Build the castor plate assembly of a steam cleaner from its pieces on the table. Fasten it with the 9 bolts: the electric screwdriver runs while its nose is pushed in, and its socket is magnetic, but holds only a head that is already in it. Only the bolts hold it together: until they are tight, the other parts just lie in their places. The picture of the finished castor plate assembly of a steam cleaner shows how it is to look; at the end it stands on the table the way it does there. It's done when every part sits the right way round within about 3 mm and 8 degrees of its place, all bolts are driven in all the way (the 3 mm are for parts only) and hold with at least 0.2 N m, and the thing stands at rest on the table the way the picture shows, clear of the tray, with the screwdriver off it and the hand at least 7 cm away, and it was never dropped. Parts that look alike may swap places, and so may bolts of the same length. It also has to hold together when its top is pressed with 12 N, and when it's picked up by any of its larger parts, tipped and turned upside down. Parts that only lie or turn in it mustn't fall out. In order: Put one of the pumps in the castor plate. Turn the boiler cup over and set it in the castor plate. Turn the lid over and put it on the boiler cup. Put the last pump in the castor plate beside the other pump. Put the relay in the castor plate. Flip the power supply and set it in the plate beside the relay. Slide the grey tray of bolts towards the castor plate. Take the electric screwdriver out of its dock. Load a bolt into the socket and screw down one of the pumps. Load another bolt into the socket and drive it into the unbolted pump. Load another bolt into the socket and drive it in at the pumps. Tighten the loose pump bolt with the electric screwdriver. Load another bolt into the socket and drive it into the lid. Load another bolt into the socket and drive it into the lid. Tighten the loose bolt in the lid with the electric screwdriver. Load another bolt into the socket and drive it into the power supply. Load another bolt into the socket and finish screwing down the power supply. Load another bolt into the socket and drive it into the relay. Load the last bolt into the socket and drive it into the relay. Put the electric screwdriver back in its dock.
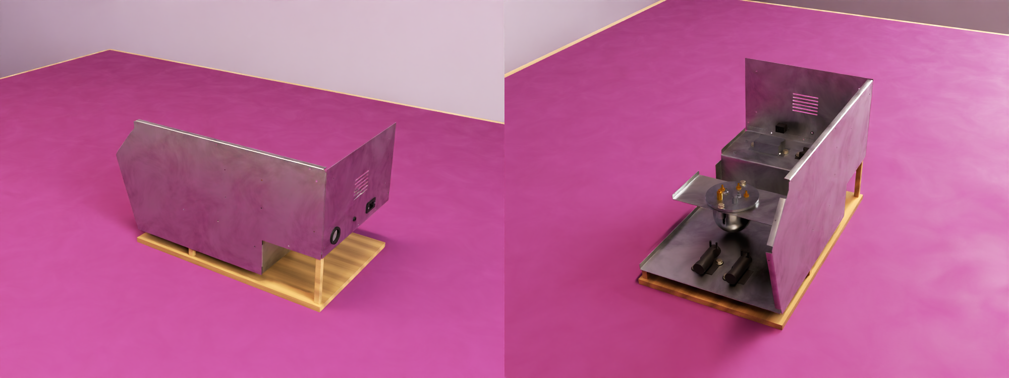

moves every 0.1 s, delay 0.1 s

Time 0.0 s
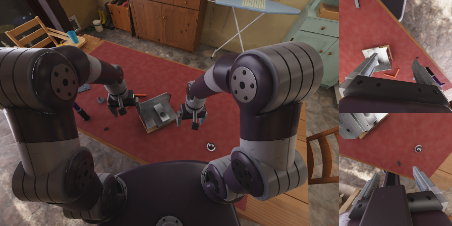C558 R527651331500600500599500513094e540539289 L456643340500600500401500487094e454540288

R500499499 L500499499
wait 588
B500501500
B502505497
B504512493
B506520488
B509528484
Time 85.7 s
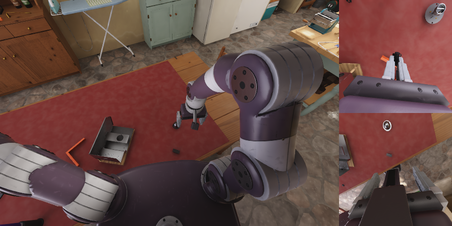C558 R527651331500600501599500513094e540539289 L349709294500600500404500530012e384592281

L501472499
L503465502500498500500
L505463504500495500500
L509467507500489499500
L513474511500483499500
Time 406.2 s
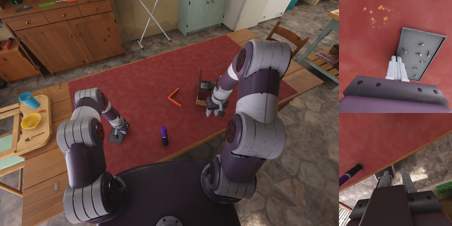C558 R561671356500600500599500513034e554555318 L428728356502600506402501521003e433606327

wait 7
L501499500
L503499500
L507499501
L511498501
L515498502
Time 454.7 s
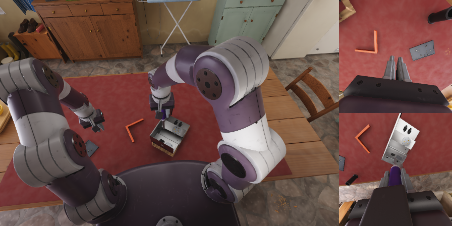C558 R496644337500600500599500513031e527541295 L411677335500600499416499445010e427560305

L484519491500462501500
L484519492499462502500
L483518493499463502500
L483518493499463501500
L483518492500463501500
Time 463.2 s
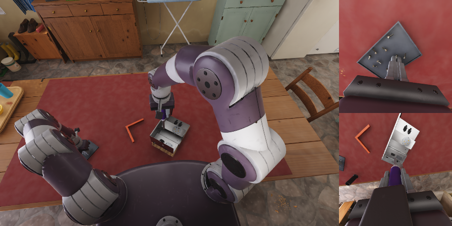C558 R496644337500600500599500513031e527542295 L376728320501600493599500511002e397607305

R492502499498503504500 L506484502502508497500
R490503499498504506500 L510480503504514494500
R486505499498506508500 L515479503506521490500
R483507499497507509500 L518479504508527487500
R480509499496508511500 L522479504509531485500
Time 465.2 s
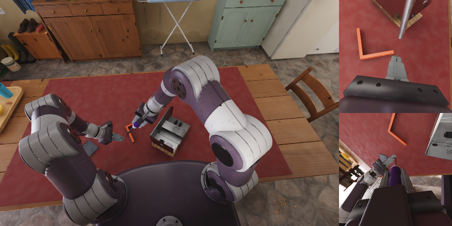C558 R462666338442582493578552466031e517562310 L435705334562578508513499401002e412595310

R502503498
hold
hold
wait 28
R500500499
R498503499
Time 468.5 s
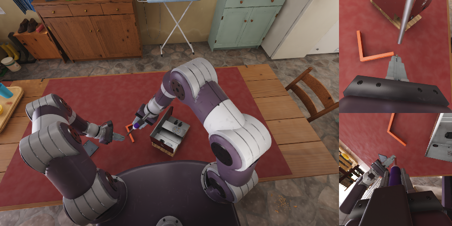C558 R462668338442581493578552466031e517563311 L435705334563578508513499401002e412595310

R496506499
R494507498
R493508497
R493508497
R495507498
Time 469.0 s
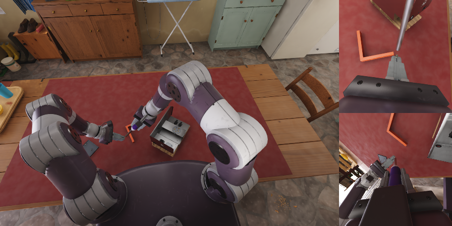C558 R458672337442581493578552466031e514567312 L435705334563578508513499401002e412595310

R497505498
R498502499
R500501498
R500501499502497501500
R500501499505493501500
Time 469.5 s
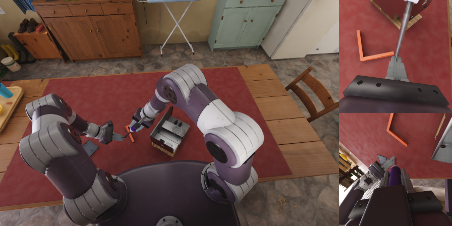C558 R457674337442581493578553466031e513568312 L435705334562578508513500401002e412595310

R500500499507490501500
R499499499508489501500
R499499499508489502500 L502497499
R499499498508489502500
R500499497508489502500
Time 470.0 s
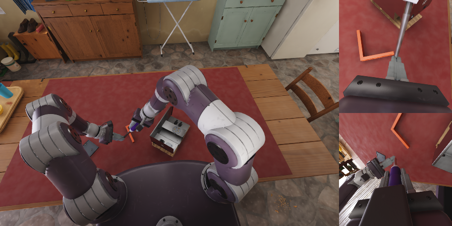C558 R456674337442581493581557487031e513569311 L435705334562578508513500401001e412595310

R501500496508489501500 L502498499
R502501496508489501500
R502502497508488501500
R502502499508488501500
R502501500507489501500
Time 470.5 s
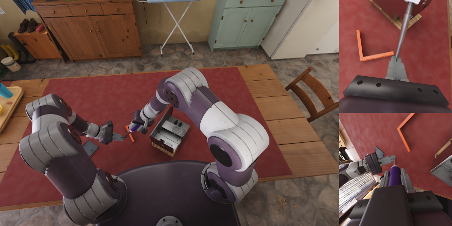C558 R457674336442581493580558512031e514570310 L435705334562578508513500401002e412595310

R501500500507489501500
R500499500508489501500
R499499500508489501500
R499499499508489502500
R499499498511486502500
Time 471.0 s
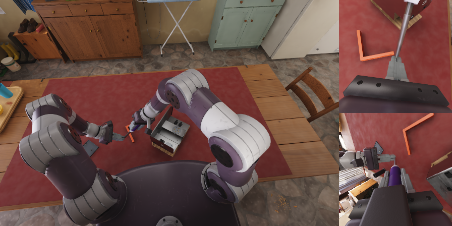C558 R457674337443582492575556535031e514571310 L434705334562578508513500401002e412595310

R499498498513482502500
R500499499515479503500
R500499499515478504500
R500499499516477503500
R500498499516477503500
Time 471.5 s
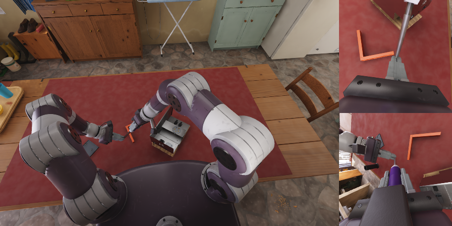C558 R457674337443582492555545570031e515572308 L434705334562578508513500401002e412595310

R500499499515478504500
R500498499515478503500
R500498499516478503500
R500498499516478503500
R500499499515478503500
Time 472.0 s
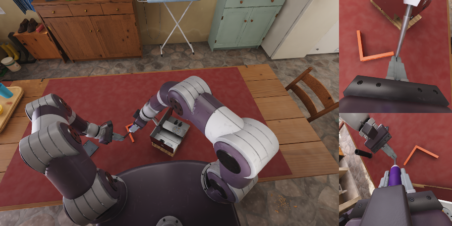C558 R456674337443582493520522595031e517574306 L435705334562578508513500401001e412595310

R500498499515478503500
R500499499511484503500
R501499499503494502500
R501499499499501501500
hold
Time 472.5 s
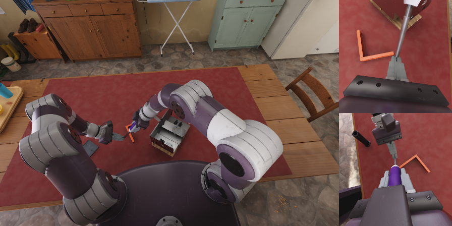C558 R456674337443582492495506600031e517575306 L435705334562578508513500401001e412595310

hold
hold
hold
hold
hold
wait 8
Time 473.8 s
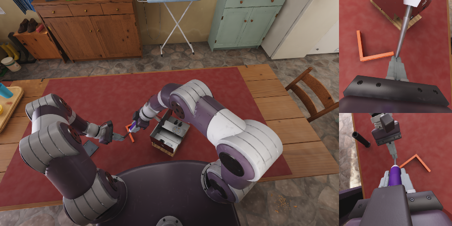C558 R456674337443582493496506600031e517575306 L435705334562578508513499401001e412595310

hold
L502499499500500500514
L502499499500501500508
hold
hold
hold
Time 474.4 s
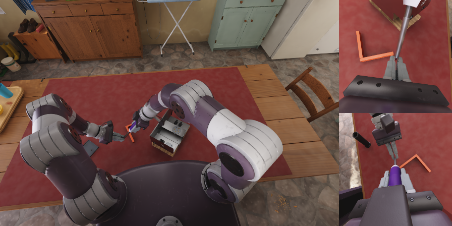C558 R456674337443582492496506600031e517575306 L435705334563578507512499401008e412595310

R502497499
R503494499 L500499499
R505489499 L497500499502502502500
R507483500 L493502498504505504500
R507473500 L486504497506510506500
R505464500 L479505497508516509500
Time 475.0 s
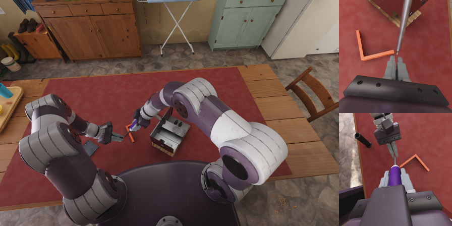C558 R458668337443582492496506600031e520570304 L431706333559580507505505400008e411595310

R504457500 L471507497511521513500
R505454501500499499500 L464508496514526515500
R512459505500499497500 L461509495515528516500
R520468511501499495500 L459508496515529517500
R530478517502499492500 L459507495513531518500
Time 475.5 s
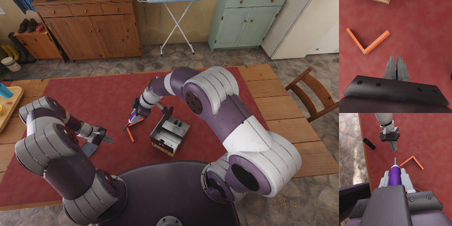C558 R463648339446584493495506600031e526557299 L413711332540591505458524412008e408595307

R538488522502498489500 L460506495511531518500
R545497524502498487500 L460506496509532517500
R549502525503498486500 L460507497507532517500
R550502527503498485500 L460507496505532517500
R548500529503498485500 L463507497504530517500
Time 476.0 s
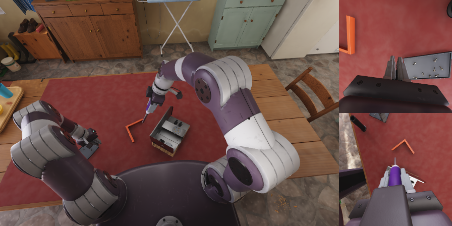C558 R485646352466594494492503600031e530554303 L392715330515599504412516454008e405596304

R548499529503498485500e504496517 L468507498504526514500
R550500528504498485500 L475507498503521512500
R549502526504498486500e505497518 L483506498502514508500
R547507525503498487500 L490506498501508505500
R539512521503498489500 L495502499501503503500
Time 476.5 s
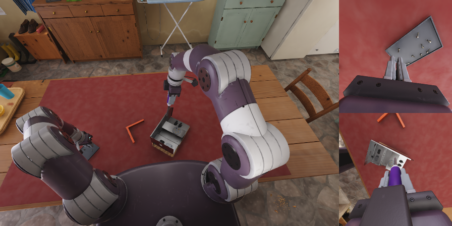C558 R509651366491600498489501599031e533557312 L380722329500600506401501486008e403603303

R531521516502498491500
R520531510502499494500
R510541505501500496500 L501499499
R504546502501500498500
R502548501
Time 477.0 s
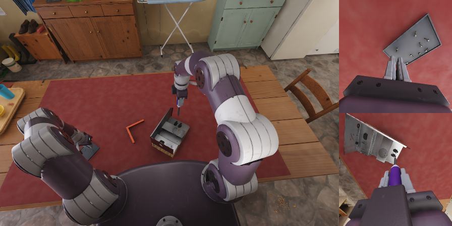C558 R518669371501600500488500599031e532567320 L379723329499600507401500486008e403603303

R502543500
R502537499
R501526499
R500515499
R500506499
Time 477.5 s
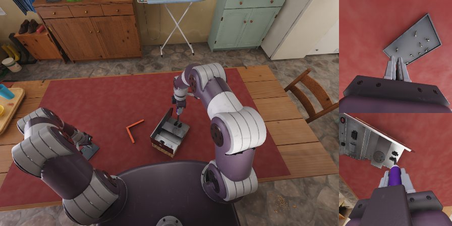C558 R518686372501600500487500599031e530578326 L379723329499600507401500486008e403603303

hold
hold
hold
hold
hold
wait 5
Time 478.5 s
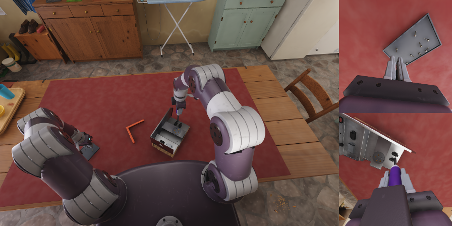C558 R518686372501600500487500599031e530578326 L379723329499600507401500486008e403603303

hold
hold
hold
hold
hold
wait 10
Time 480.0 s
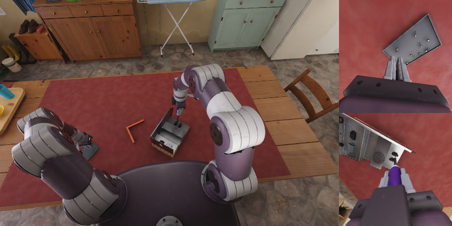C558 R518686372501600500487500599031e530578326 L379723329499600507401500486008e403603303

hold
hold
hold
hold
hold
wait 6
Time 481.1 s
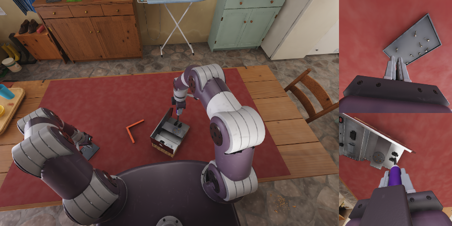C558 R518686372501600500487500599031e530578326 L379723329499600507401500486008e403603303

hold
hold
hold
hold
hold
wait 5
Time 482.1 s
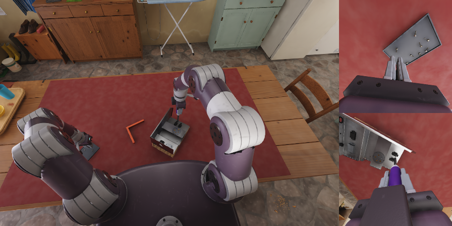C558 R518686372501600500487500599031e530578326 L379723329499600507401500486008e403603303

hold
hold
hold
hold
hold
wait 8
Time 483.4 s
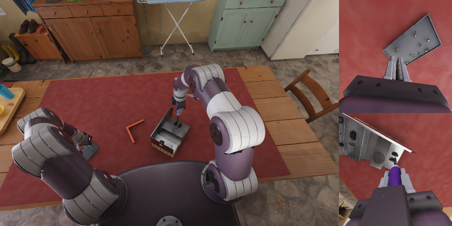C558 R518686372501600500487500599031e530578326 L379723329499600507401500486008e403603303

hold
hold
hold
hold
hold
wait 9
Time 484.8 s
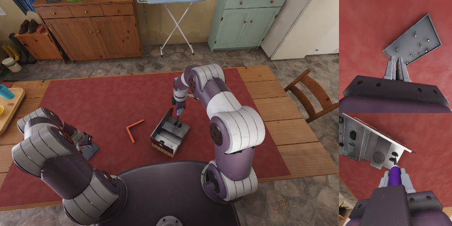C558 R518686372501600500487500599031e530578326 L379723329499600507401500486008e403603303

hold
hold
hold
hold
hold
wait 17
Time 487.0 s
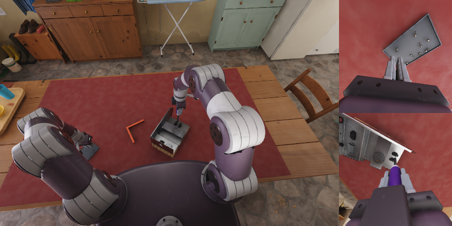C558 R518686372501600500487500599031e530578326 L379723329499600507401500486008e403603303

hold
hold
hold
hold
hold
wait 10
